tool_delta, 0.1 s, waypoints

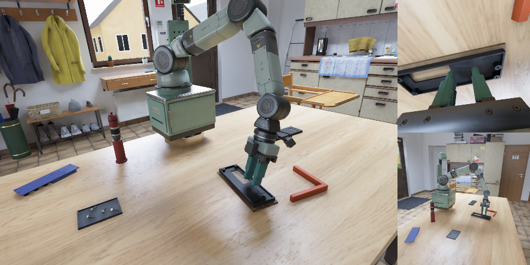R 142 393 578, -28 95 -16, 37 -5 -93, 32. Camera 1195, -2 37 93, 100 6 0

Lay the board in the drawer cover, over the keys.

R488498491499498500500
